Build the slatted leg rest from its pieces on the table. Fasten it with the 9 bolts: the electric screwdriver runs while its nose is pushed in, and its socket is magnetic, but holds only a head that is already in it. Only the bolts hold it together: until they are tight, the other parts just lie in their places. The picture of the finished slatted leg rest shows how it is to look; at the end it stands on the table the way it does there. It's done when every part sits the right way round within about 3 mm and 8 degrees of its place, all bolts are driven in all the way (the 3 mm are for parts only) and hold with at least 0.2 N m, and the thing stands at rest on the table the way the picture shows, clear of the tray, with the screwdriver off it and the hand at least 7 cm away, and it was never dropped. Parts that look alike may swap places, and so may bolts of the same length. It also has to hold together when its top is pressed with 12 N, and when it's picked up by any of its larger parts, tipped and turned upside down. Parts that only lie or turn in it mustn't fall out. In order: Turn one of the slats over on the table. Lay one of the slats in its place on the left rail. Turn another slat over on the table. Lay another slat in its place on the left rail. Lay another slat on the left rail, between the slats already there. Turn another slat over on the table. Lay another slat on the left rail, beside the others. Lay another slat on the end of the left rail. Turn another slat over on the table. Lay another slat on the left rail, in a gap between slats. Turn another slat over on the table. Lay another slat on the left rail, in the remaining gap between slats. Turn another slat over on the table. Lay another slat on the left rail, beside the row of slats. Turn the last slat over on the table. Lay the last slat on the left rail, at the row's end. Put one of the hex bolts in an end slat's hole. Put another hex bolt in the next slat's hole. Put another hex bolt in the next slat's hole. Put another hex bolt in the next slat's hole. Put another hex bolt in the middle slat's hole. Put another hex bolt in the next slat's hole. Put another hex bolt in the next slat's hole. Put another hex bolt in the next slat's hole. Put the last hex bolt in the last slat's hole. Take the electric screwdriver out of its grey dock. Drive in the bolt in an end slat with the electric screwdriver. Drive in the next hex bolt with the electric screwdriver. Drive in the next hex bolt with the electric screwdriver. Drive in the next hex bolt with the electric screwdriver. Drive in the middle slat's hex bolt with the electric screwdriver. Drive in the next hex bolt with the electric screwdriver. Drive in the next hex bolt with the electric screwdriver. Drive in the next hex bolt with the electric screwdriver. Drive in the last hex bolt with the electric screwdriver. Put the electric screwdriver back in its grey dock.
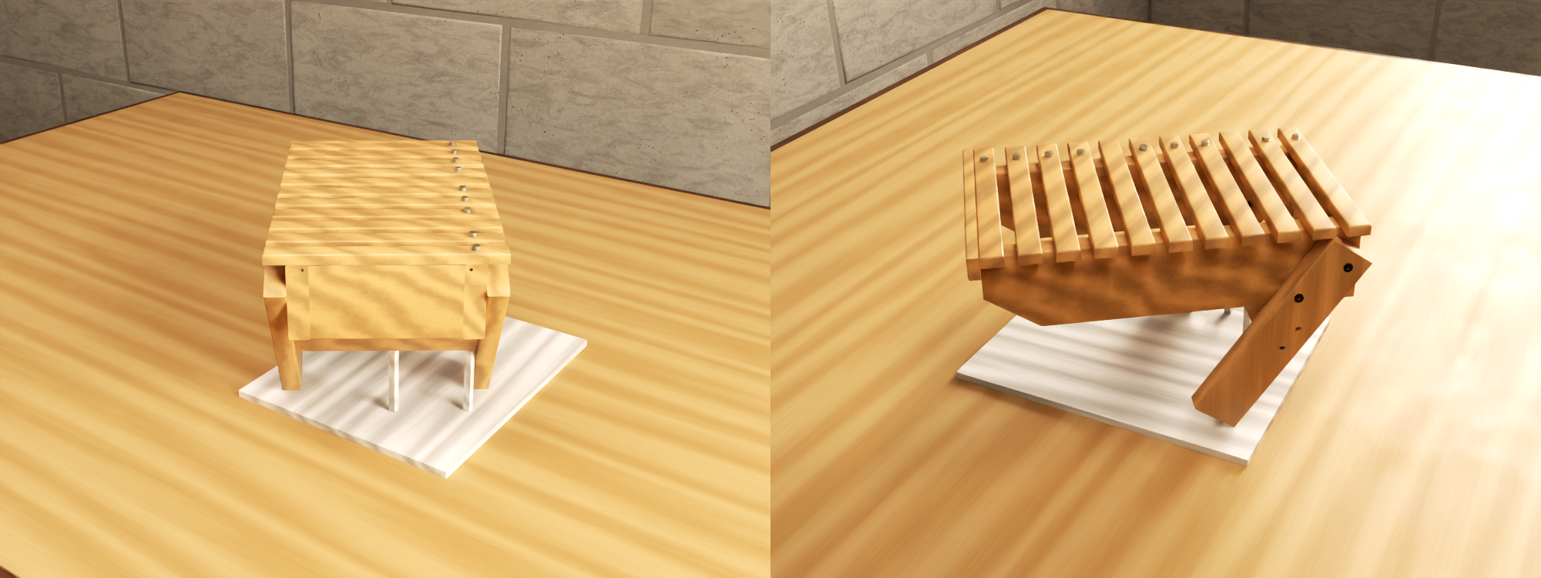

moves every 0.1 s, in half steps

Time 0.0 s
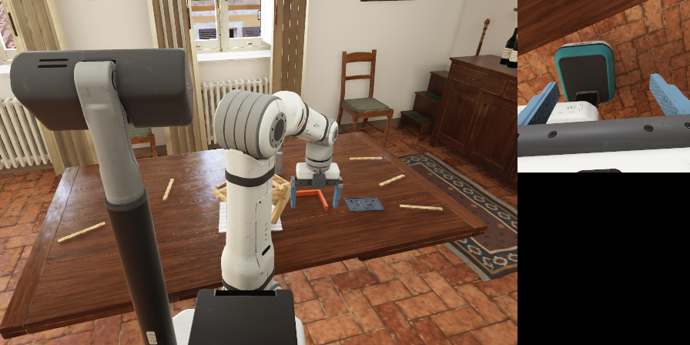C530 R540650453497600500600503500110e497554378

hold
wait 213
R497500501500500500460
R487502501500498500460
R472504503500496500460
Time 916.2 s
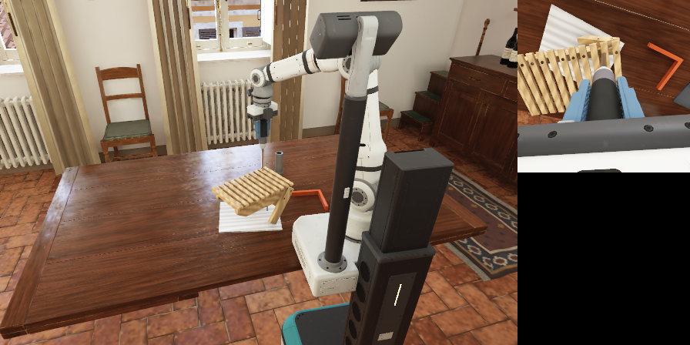C530 R504643557498600498581503559031e571556498

hold
R502500501
hold
hold
R500500500
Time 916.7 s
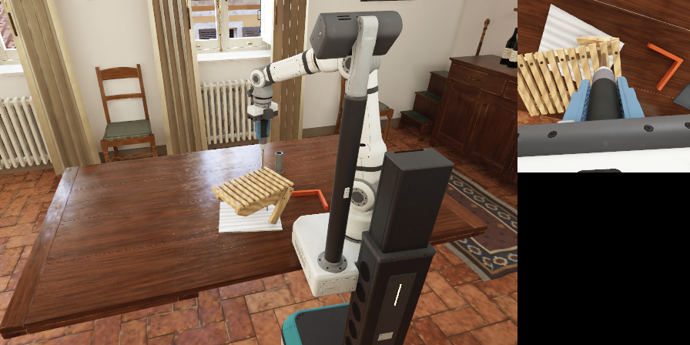C530 R504643557498600498581503559031e571557498

hold
R502500501
R502500501
hold
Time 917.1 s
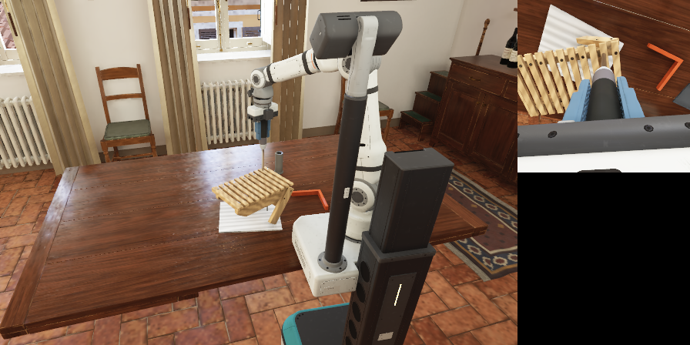C530 R504644557498600498581503559031e571557498

R500500500
hold
R502500501
hold
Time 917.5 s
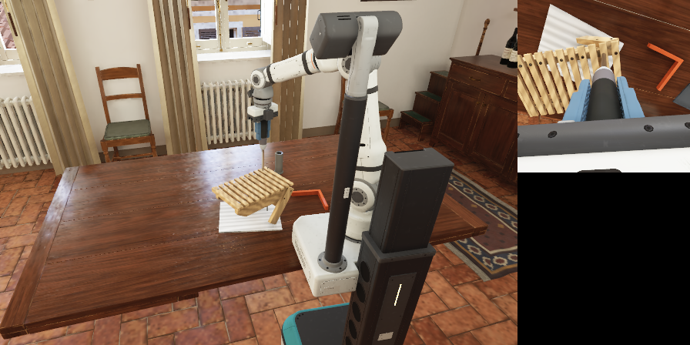C530 R504644557498600498581503559031e571557499

R502500501
hold
hold
R502500501
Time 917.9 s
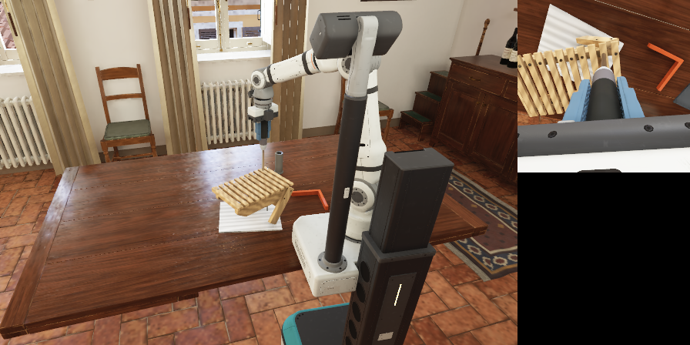C530 R504644558497600498581503559031e571557499

hold
hold
R502502501
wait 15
R500500500
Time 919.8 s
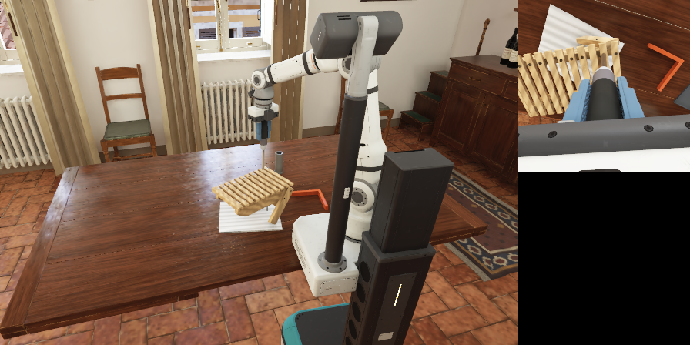C530 R504644558497600497581504559031e571557499

R500498500
R500494500
hold
R502492501
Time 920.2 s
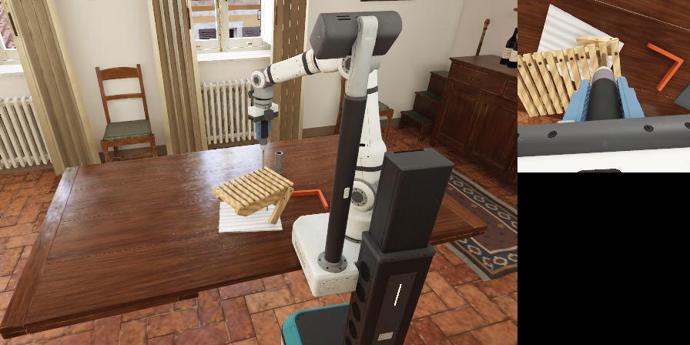C530 R504644558497600498581504559031e571557499

hold
hold
hold
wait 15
R498500499
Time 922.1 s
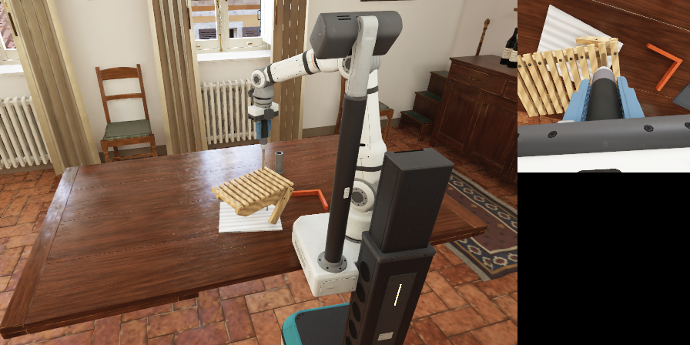C530 R504644558498600498581503559031e571557498

hold
hold
R500500500
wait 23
R501498498
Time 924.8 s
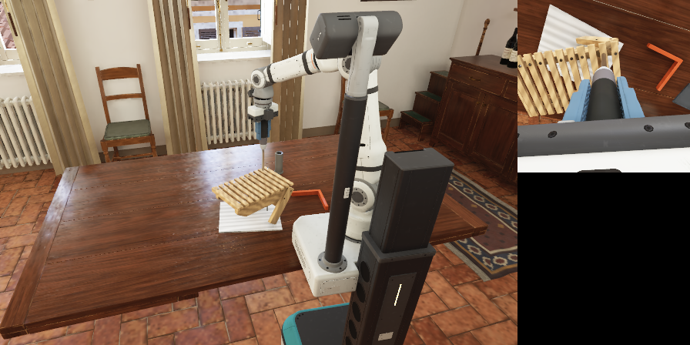C530 R504644558498600498581503559031e571557498

hold
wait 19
R500500500
hold
R500502500
